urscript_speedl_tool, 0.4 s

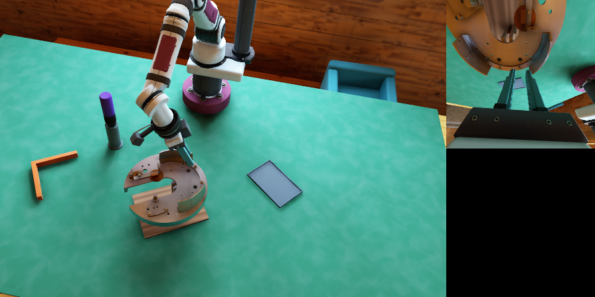R -29 877 679, 32 94 10, -26 -2 96, 22. Camera 1042, 6 77 63, 100 -7 0

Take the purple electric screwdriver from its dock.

speedl(in_tool([0.064, 0.105, -0.097, 0.10, 0.08, 0.24]), a=5)
rq_move(51)
